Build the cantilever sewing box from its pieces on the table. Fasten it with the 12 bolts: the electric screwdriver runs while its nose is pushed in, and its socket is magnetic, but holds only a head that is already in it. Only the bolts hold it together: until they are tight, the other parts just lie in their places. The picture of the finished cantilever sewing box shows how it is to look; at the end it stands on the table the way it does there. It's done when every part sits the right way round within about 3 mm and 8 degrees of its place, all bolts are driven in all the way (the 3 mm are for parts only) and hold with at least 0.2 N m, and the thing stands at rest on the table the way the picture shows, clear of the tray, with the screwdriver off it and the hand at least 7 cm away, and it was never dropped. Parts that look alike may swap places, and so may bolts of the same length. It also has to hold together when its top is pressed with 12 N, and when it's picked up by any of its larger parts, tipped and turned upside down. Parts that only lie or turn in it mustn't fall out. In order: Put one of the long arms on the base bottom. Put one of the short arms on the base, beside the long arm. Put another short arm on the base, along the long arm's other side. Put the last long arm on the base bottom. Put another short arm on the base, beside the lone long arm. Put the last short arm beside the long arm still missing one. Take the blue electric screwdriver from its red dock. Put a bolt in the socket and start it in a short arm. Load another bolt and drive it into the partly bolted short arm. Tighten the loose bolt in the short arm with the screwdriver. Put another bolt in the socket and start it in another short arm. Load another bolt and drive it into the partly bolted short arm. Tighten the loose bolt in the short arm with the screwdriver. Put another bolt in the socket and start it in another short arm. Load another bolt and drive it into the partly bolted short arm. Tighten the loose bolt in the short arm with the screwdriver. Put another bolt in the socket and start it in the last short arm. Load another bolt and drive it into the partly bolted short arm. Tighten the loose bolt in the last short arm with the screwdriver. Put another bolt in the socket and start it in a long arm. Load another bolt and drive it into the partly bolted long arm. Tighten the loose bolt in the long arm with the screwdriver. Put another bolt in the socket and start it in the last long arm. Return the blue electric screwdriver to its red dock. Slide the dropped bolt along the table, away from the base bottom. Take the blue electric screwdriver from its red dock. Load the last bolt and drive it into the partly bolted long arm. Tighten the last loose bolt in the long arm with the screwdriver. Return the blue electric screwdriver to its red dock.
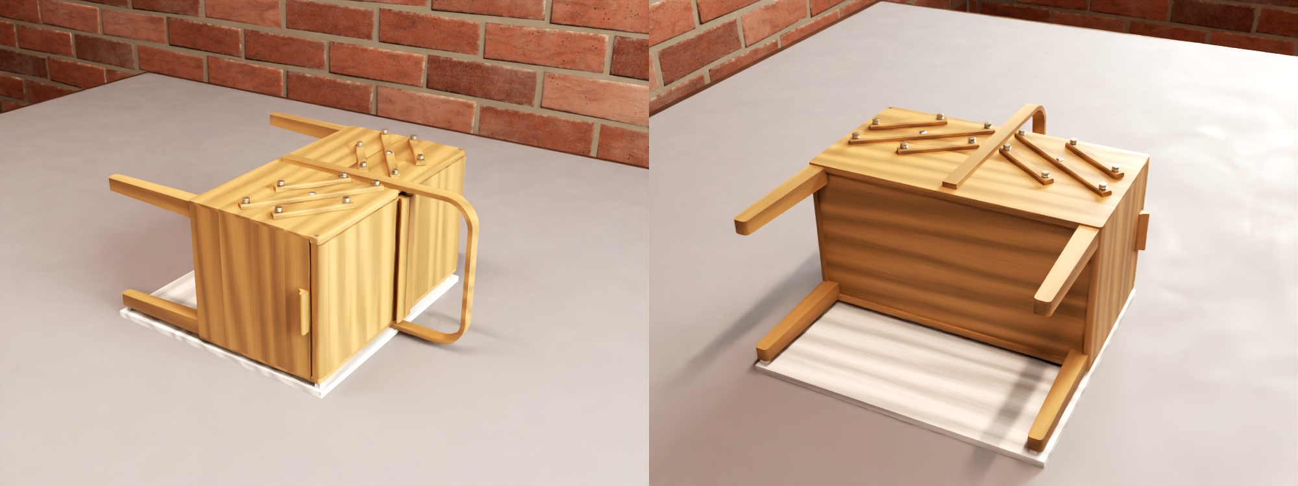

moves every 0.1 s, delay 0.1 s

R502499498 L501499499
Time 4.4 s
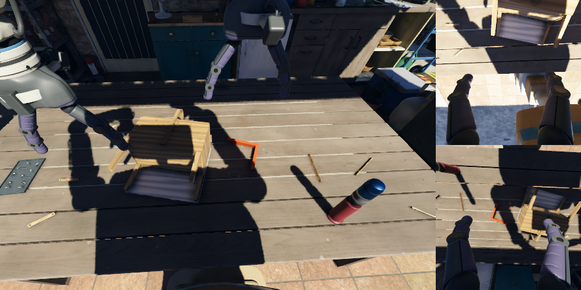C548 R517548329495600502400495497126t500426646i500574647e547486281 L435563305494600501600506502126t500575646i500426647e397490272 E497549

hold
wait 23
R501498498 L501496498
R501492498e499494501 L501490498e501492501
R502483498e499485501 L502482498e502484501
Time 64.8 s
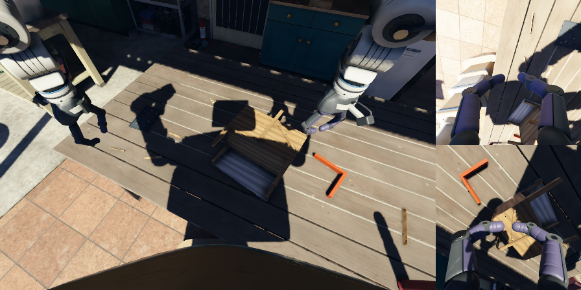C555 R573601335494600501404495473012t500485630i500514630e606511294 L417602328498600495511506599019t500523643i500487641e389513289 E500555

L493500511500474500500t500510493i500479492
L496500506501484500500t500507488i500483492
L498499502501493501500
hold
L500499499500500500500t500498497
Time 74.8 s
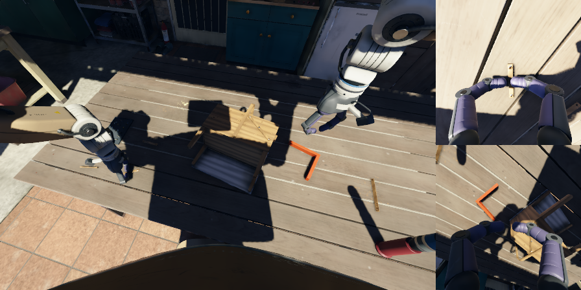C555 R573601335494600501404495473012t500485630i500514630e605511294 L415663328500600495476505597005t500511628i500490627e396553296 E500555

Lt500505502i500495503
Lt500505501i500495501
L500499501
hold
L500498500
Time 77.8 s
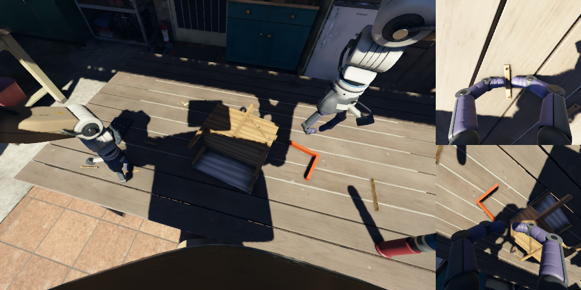C555 R573601335494600501404495473012t500485630i500514630e605511294 L415664329500600495476505597008t500513628i500489629e398554296 E500555

hold
Lt500499500i500502500
hold
Lt500499500
Lt500498500
hold
Li500502500
L500499498
hold
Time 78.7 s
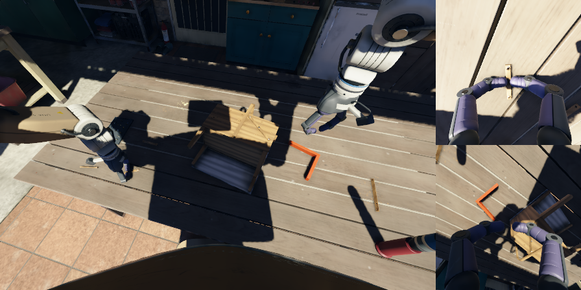C555 R573601335494600501404495473012t500485630i500514630e605511294 L415664329500600495476505597004t500511629i500491629e398554296 E500555

hold
Lt500498500
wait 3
L500499498
L501494498
L501487498
L500475499t500498499i500503498
L500464499i500504498
L500456499
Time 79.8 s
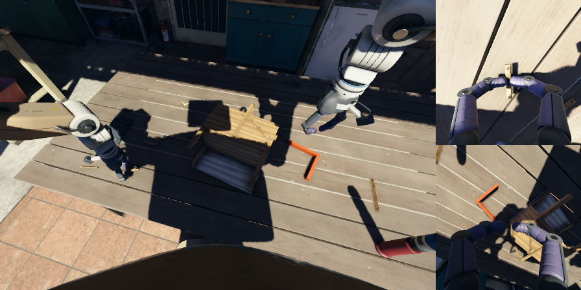C555 R573601335494600501404495473012t500485630i500514630e605511294 L415659329500600495476505597004t500511629i500490630e395551296 E500555

L501452499
L501449500
L500447499
L499447499
L499447500e499469497
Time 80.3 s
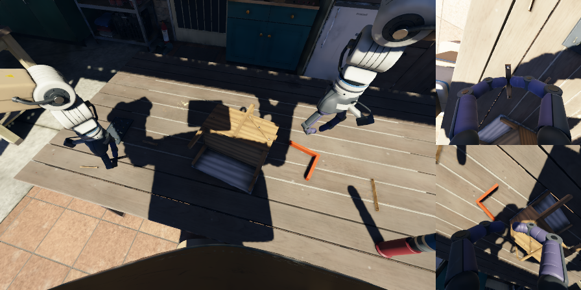C555 R573601335494600501404494473012t500485630i500514630e605511294 L415634329500600496476504597004t500511629i500490630e388536293 E500555

L502448501499502500500
L507450502499504500500
L519458508499512500500
L532468515499522500500e534475517
L541481521499529501500
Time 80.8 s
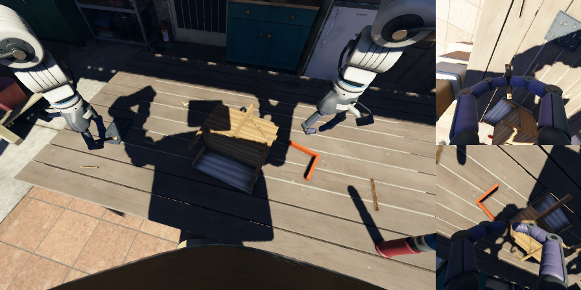C555 R573601335494600501404495473012t500485630i500514630e606512295 L418610331500600496484504599004t500511629i500490630e388521291 E500555

L543490523500531501500
L544494522500531500500
L540495519500529500500
L531496513501522500500t500497499
L522497509501516499500
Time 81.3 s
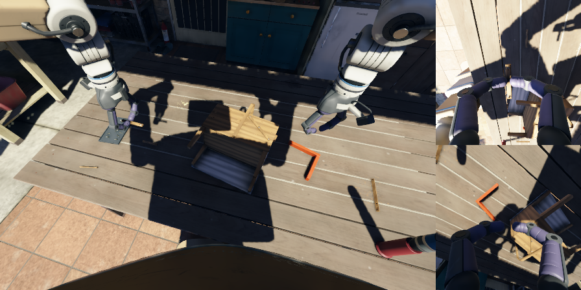C555 R573601335494600501404495473012t500485630i500514630e605511294 L439603342496600495541506591004t500511629i500490630e414515302 E500555

L510498504
L502499500500502500500
L499499498
L499499498501500500500
hold
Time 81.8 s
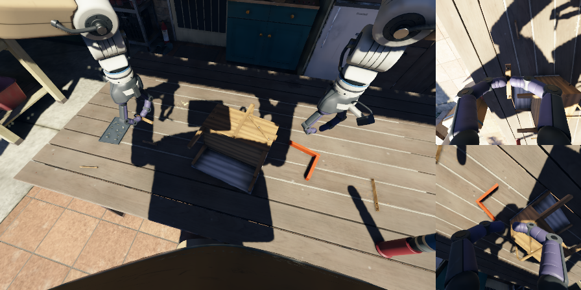C555 R573601335494600501404494473012t500485630i500514630e605511294 L442603344495600496550506587004t500510630i500490630e418515303 E500555

hold
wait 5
B500500499
B500500493
B500499482
B500498468
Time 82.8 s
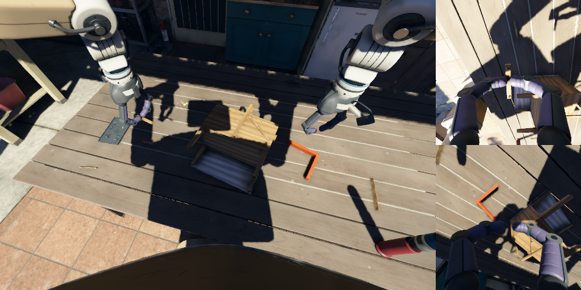C555 R573601335494600501404495473012t500485630i500514630e605511294 L442603344496600497549505587004t500510630i500490630e417515303 E500555

B500497455
B500497443
B500496434
B500496428
B500495423
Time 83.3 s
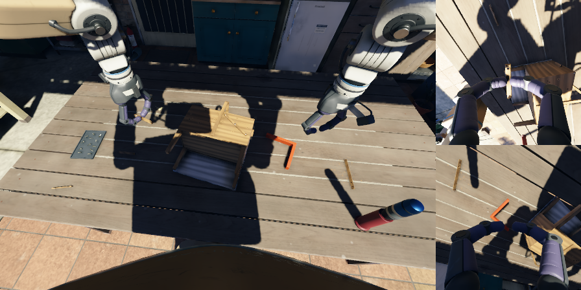C555 R573601335494600501404494473012t500485630i500514630e605511294 L442603344496600497549505587004t500510630i500490630e417515303 E500555

B500495422
B500496424
B500496427
B500496431
B500497443
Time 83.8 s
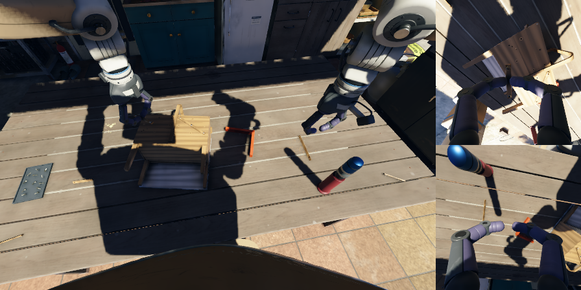C555 R573601335494600501404494473012t500485630i500514630e605511294 L442603344496600497549505587003t500510630i500490630e417515303 E500555

B500497453
B500498465
B500499478
hold
Li500503499
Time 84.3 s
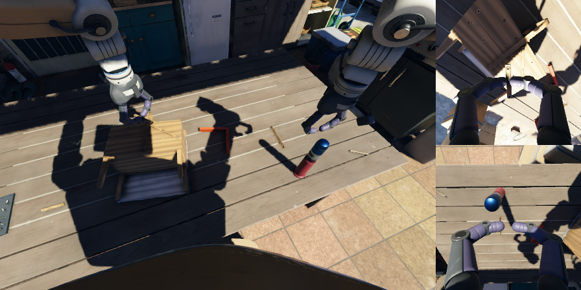C555 R573601335494600501404494473012t500485630i500514630e605511294 L442603344495600497549505587003t500510630i500490630e417515303 E500555

hold
Lt500497498
Li500504498
hold
hold
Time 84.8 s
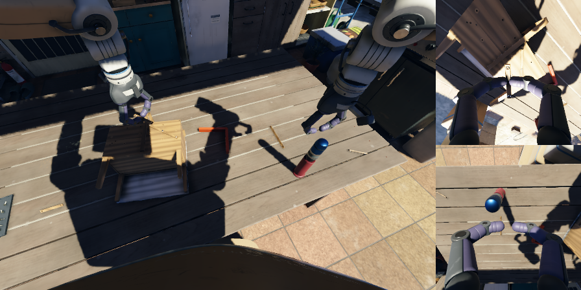C555 R573601335494600501404494473012t500485630i500514630e605511294 L442603344496600497549505587003t500510629i500490630e417515303 E500555

hold
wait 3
L500504498501500499500
L499511498503500498500i500505498
L498520497504500497500
L497529496504500497500
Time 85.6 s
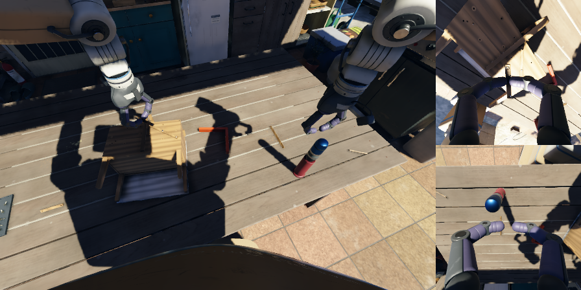C555 R573601335494600501404494473012t500485630i500514630e605511294 L442607344497600499550502587003t500510630i500490630e415516303 E500555

L498532496503500498500
L499530497
L499523499
L500517500i500505497
L500509499
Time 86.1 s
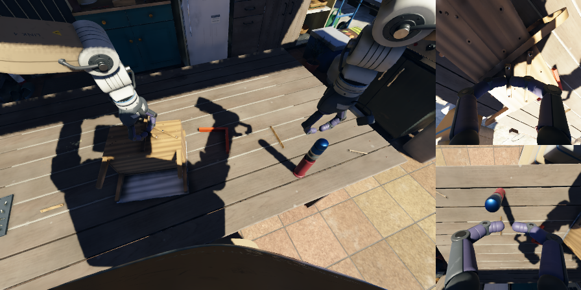C555 R573601335494600501404494473012t500485630i500514630e605511294 L442622344500600502550498587003t500510630i500490631e411525304 E500555

hold
hold
hold
Lt500498499
hold
hold
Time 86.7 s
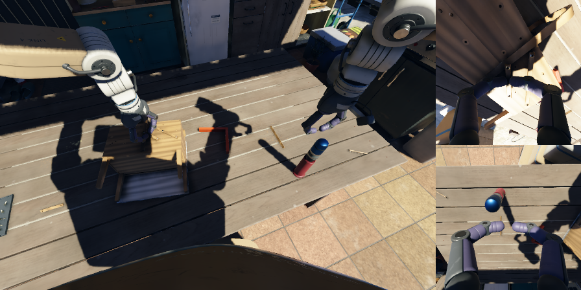C555 R573601335494600501404494473012t500485630i500514630e605511294 L442623344500600502550498587003t500510630i500490631e412527304 E500555

hold
hold
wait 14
L501500500
L503501501
L504501501
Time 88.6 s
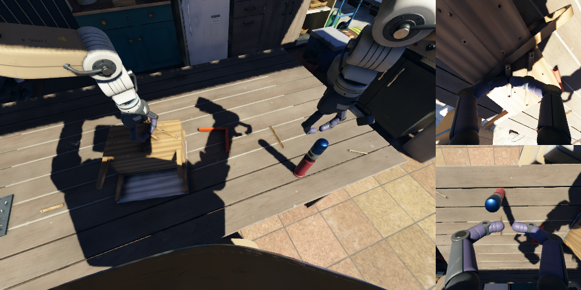C555 R573601335494600501404494473012t500485630i500514630e605511294 L442624344500600502550498587003t500510630i500490630e412527304 E500555

L505500501
L504501502
L503501502500499500500
L503502501
L503502500
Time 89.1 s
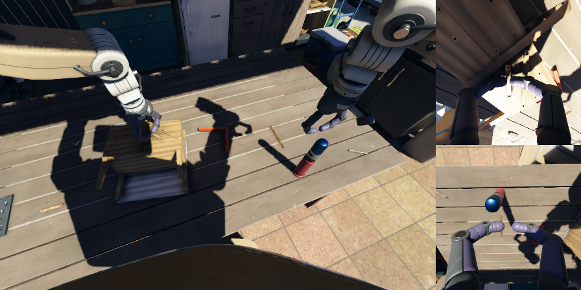C555 R573601335494600501404494473012t500485630i500514630e605511294 L444625346500600502549498587003t500510630i500490630e415529305 E500555

L502502500
L500501500
L500501499
L499501498
L499501498
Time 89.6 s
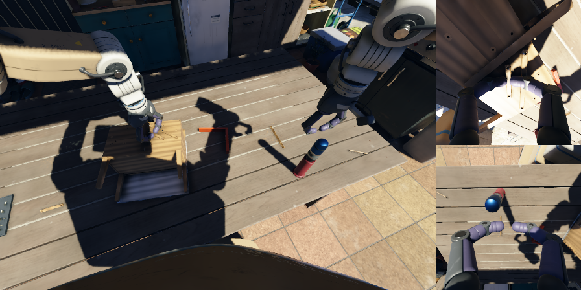C555 R573601335494600501404494473012t500485630i500514630e605511294 L445627347500600502549498587003t500510630i500490630e416530305 E500555

hold
hold
L500498498
hold
hold
L499499499
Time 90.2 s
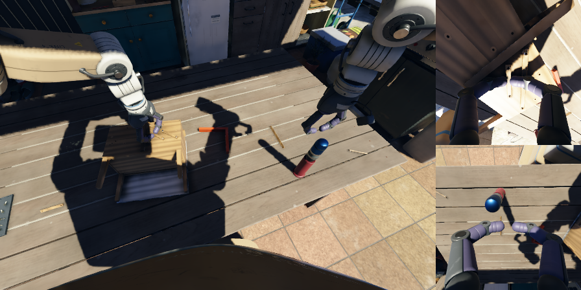C555 R573601335494600501404494473012t500485630i500514630e605511294 L445627347500600502549498587003t500510630i500491630e416530305 E500555

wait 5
Lt500497498
Li500504498
hold
hold
hold
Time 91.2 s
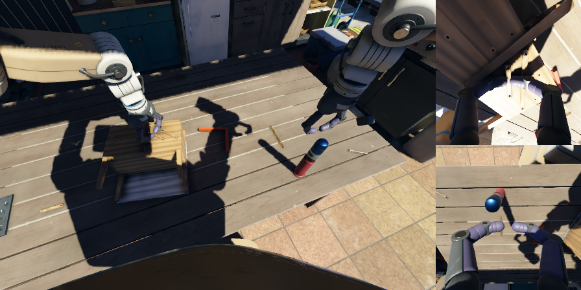C555 R573601335494600501404494473012t500485630i500514630e605511294 L445627347500600502549498587003t500510630i500491630e416530305 E500555

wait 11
L500498497
hold
hold
L499499498
hold
hold
hold
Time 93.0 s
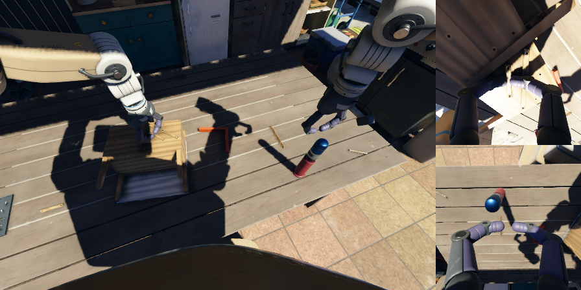C555 R573601335494600501404494473012t500485630i500514630e605511294 L445627346500600502549498587003t500510630i500491630e416530305 E500555

hold
hold
hold
hold
hold
hold
hold
hold
hold
hold
hold
hold
hold
hold
hold
hold
hold
hold
hold
L499499499
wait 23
Lt500498499i500502499
Lt500499500i500501500
Lt500502500i500498500
Lt500503500i500497500
hold
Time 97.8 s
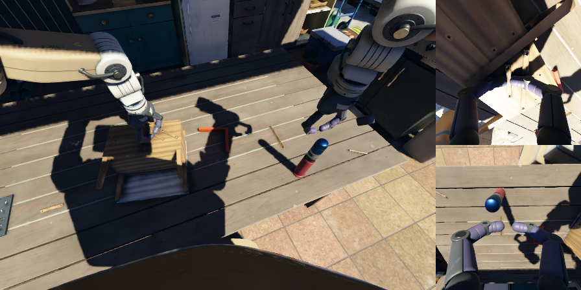C555 R573601335494600501404494473012t500485630i500514630e605511294 L445627346500600502549498587006t500512630i500489630e416530305 E500555

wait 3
L499498499
L499496499
L499494498
L500490498
L500486499
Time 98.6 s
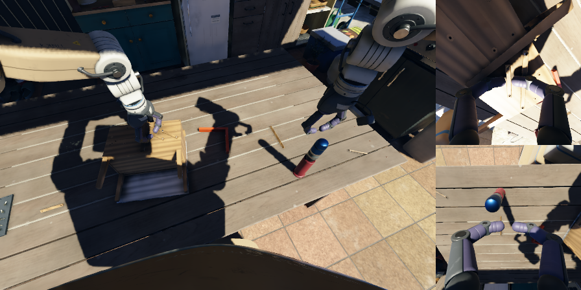C555 R573601335494600501404494473012t500485630i500514630e605511294 L445626346500600502549498587009t500513630i500488630e416529305 E500555

L500481499
L499480498
L499483498
L500489498
hold
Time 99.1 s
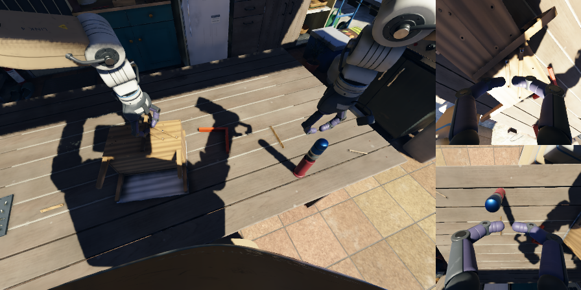C555 R573601335494600501404494473012t500485630i500514630e605511294 L445618346500600502549498587009t500513630i500488630e414524304 E500555

hold
hold
hold
L500498498
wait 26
Rt500498500i500502500
R505499499500495500500 L499494499
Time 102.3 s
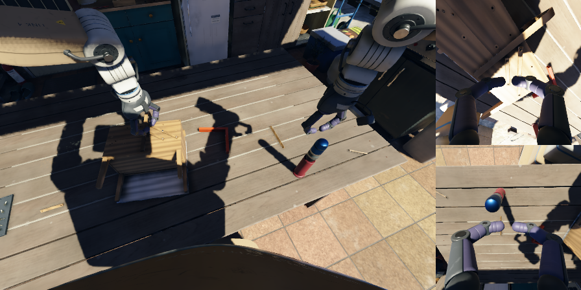C555 R573601335494600501404494473012t500485630i500514630e605511294 L445617346500600502549498587009t500513630i500488630e415524304 E500555

R512499500500489500500i500503501 L498487498
R523500502500480500500t500496501i500505501 L496477495
R532501503501472500500t500498500i500502500 L493469492500500501500
R539502503501465500500t500492500i500508500 L487470484498500501500
R543502503501461499500t500499500i500501500 L481475474497500502500
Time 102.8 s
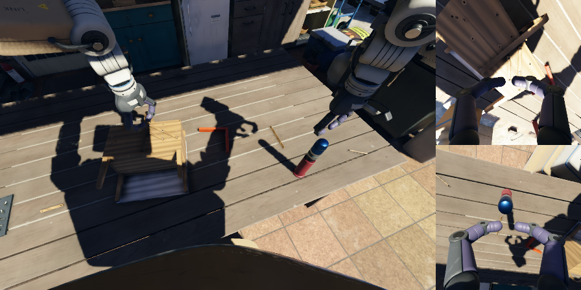C555 R581601336494600499414494449020t500481630i500518631e610511292 L443608345499600503549498587009t500513630i500488630e412518302 E500555

R543502503500461499500t500491500i500510500 L476483470497500502500
R540501504500464499500t500498500i500501500e509506495 L475490470496500502500
R532501503500471499500t500492501i500508500 L479495475
R522501501501480499500 L486497482497500501500
R512499500501488499500e503504500 L492498489
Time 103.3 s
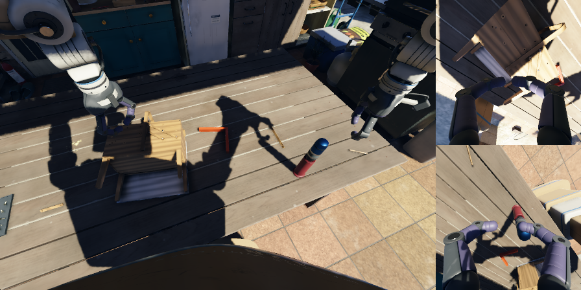C555 R602603339496600496465494407037t500472631i500526631e616512287 L432600331496600498549504587009t500513630i500488630e398512295 E500555

Rt500498500
R500499499500499500500t500499499
Rt500500499
hold
B501498500
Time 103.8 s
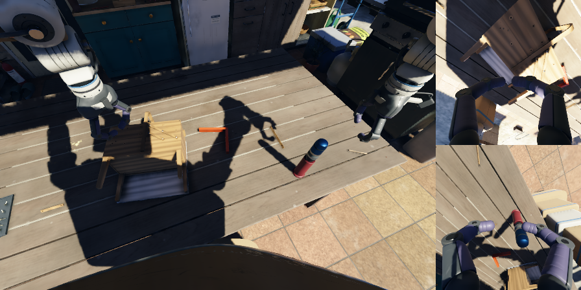C555 R604604339496600496472495404043t500469630i500530631e617514287 L431601330496600496549505587009t500513630i500488630e398512295 E500555

B504490500
B508477500
B513464501
B517453501
B520445501
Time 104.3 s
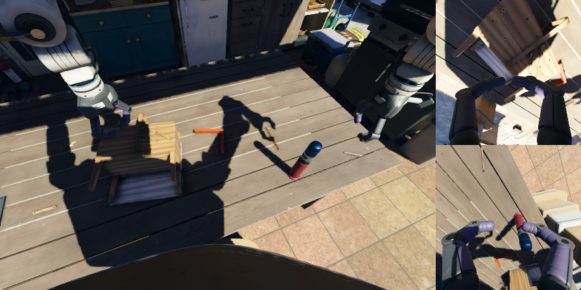C555 R604603339496600496472495404043t500470630i500530631e619514288 L432601330496600496549505587009t500513630i500488630e400512296 E500555

B521443501
B522443501
B520447501
B517454501
B513464501
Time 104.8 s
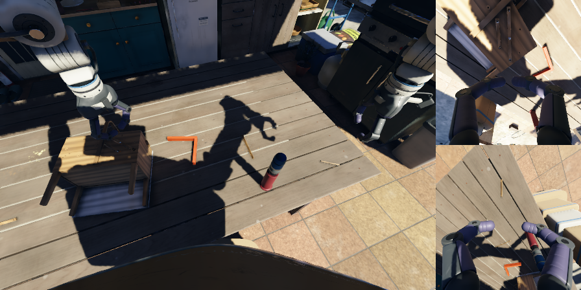C555 R603604339496600496471495404043t500470630i500530631e619514287 L431601330496600496549505587009t500513630i500488630e399512295 E500555

B508477500
hold
hold
hold
hold
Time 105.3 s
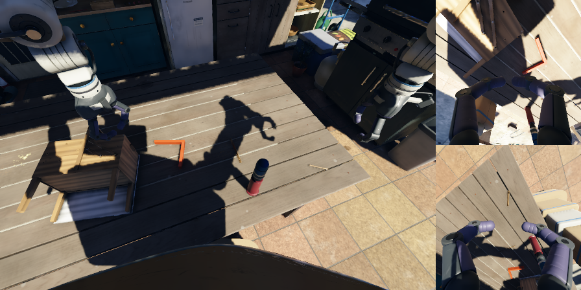C555 R603603339496600496472495404043t500470630i500530631e617514287 L430601329496600496549505587009t500513630i500488630e396512294 E500555

hold
hold
hold
hold
hold
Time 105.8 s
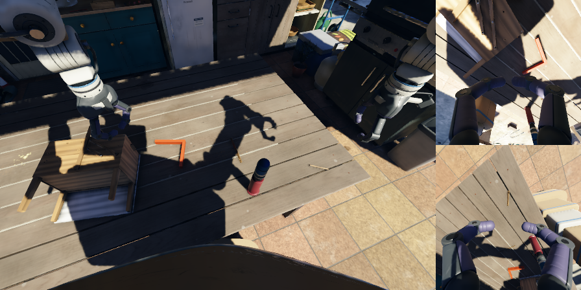C555 R603604339496600496471495404043t500470630i500530631e617514287 L431601330496600496549505587009t500513630i500488630e398512295 E500555

hold
hold
R499505498
R499513496
R499526496
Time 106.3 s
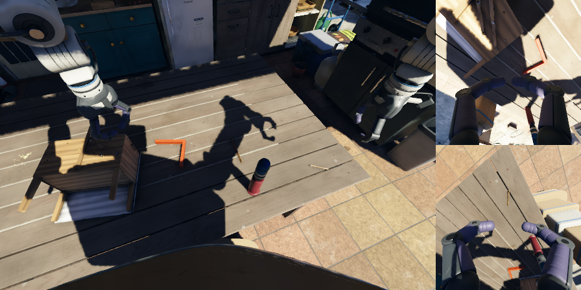C555 R603605339496600496471495404043t500470630i500530631e618515287 L431601330496600496549505587009t500513630i500488630e398512295 E500555

R500537498e502529507
R500545498e501537509
R499548498
R499550499
R498551498
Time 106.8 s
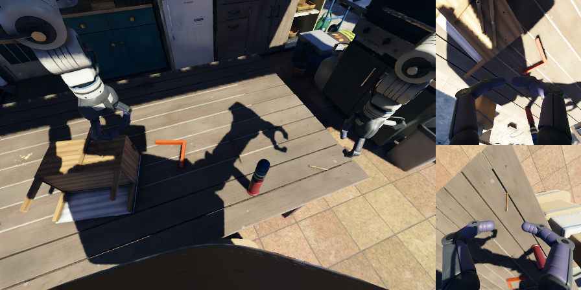C555 R603626338496600495471494404043t500470630i500530631e618529290 L431602330496600496549505587009t500513630i500488630e398513295 E500555

R499546499
R500544499
R500534499
R500524498
R500512498
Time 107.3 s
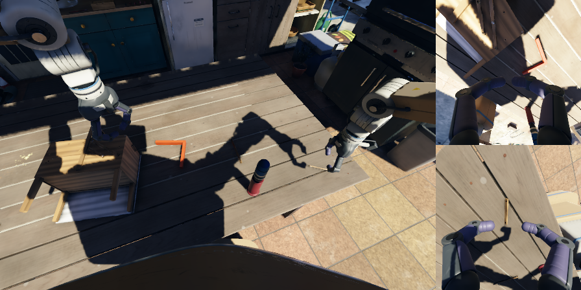C555 R603651338496600495471494404043t500470630i500530631e612546294 L431602330496600496549505587009t500513630i500488630e398513295 E500555

R499504499
hold
hold
hold
R500498498
hold
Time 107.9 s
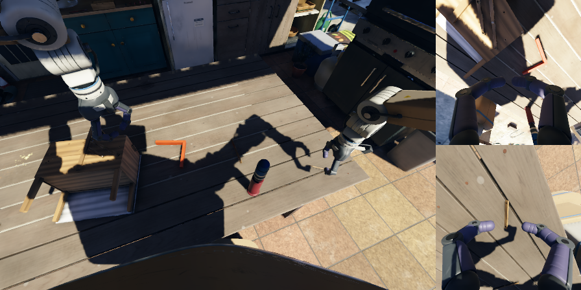C555 R603654338496600496471495404043t500470630i500530631e612547294 L431602330496600496549505587009t500513630i500488630e398513295 E500555

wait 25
R500499499t500499500i500501500
R501503502
R501509505
R501513507
R501516507501501499500
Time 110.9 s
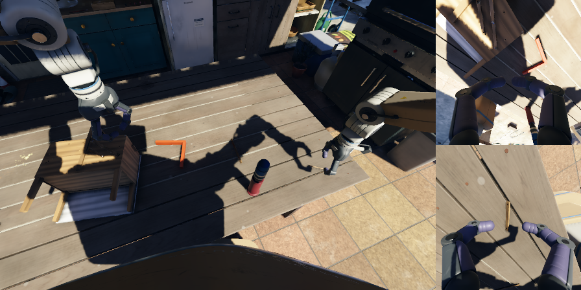C555 R604657340496600496471495404045t500469630i500530631e608551296 L431602330496600496549505587009t500513630i500488630e398513295 E500555

R500514504
R500512502
R500510500
R500508499
R500504498
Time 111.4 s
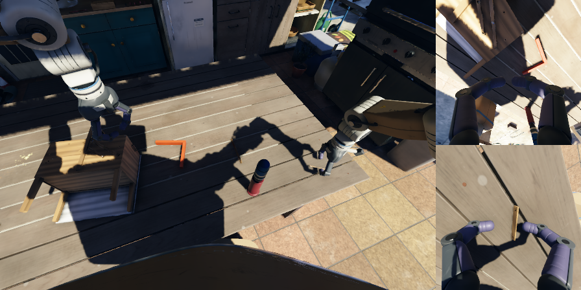C555 R604664342496600496471495405045t500469630i500530631e603557297 L431602330496600496549505587009t500513630i500488630e398513295 E500555

hold
hold
Rt500502500i500499500
Rt500505499i500496498
Rt500506499i500493498
R500498499t500506498i500492497
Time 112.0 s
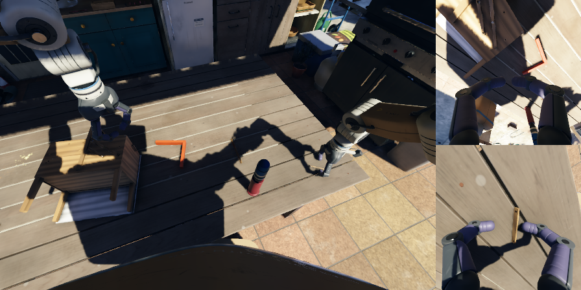C555 R604665342497600496471496405042t500471630i500530631e602558297 L431602330496600496549505587009t500513630i500488630e398513295 E500555

Rt500503499i500495499
R500498500t500504499i500495499
R500498500t500502500i500498500
R500498500t500504500i500496500
R500498500t500504500i500496499
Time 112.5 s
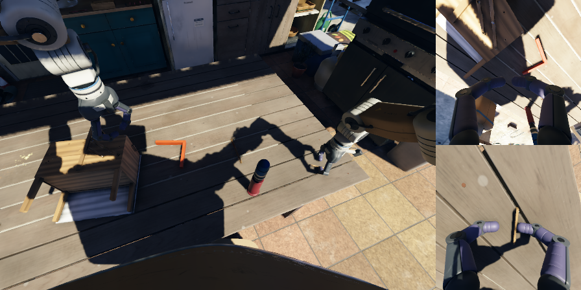C555 R605665343497600496471495405026t500478628i500521628e601559297 L431602330496600496549505587009t500513630i500488630e398513295 E500555

Ri500495499
Rt500504499i500495499
R499498498i500496500
Rt500503500
R499498499t500503500i500497500
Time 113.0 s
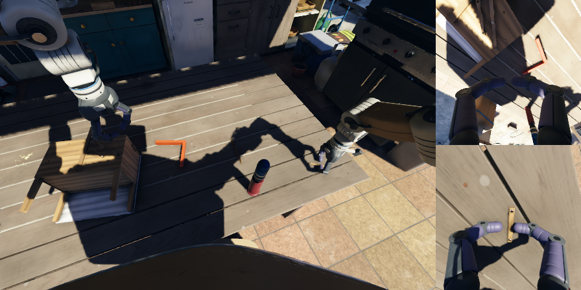C555 R605665344497600496471496405015t500483627i500515627e600559297 L431602330496600496549505587009t500513630i500488630e398513295 E500555

Rt500504500i500496500
hold
R500498498t500503500i500496500
Rt500497502i500504503
hold
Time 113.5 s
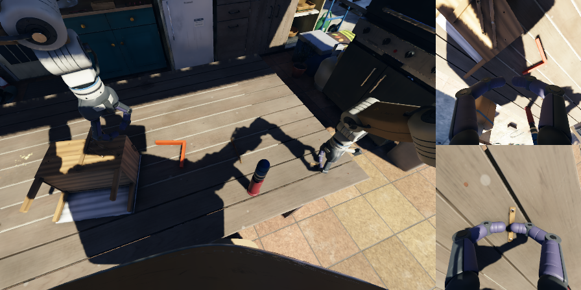C555 R605665344497600496471496405006t500488628i500510628e600559297 L431602330496600496549505587009t500513630i500488630e398513295 E500555

Rt500497502
Rt500497501i500506502
R499498496i500507502
Rt500498500
R499499496
